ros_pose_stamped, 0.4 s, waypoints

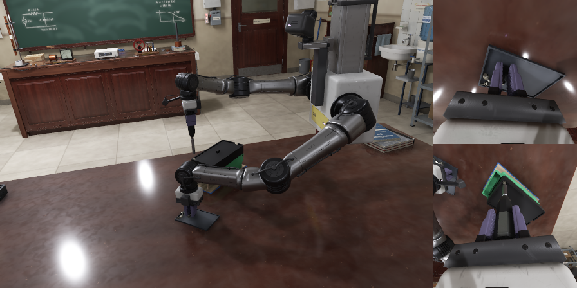R 650 -10 297, 0 0 -100, 14 -99 0, 29. L 672 250 15, 0 1 -100, -93 37 0, 12. Base. Camera 592 1327 779, -3 -91 -41, -100 6 -6
right_pose: {position: {x: 0.6500, y: -0.0102, z: 0.2972}, orientation: {x: 0.998, y: 0.069, z: -0.002, w: 0.000}}
right_gripper: {position: 0.0292}
left_pose: {position: {x: 0.6721, y: 0.2499, z: 0.0154}, orientation: {x: -0.561, y: 0.828, z: 0.005, w: 0.006}}
left_gripper: {position: 0.0122}
base: {forward: 0.0000, left: 0.0000, turn_left: 0.000}

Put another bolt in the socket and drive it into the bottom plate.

right_pose: {position: {x: 0.6502, y: -0.0103, z: 0.2982}, orientation: {x: 0.998, y: 0.069, z: -0.002, w: 0.001}}
right_gripper: {position: 0.0003}
left_pose: {position: {x: 0.6721, y: 0.2500, z: 0.0153}, orientation: {x: -0.561, y: 0.827, z: 0.005, w: 0.006}}
left_gripper: {position: 0.0114}
base: {forward: 0.0000, left: 0.0001, turn_left: 0.000}
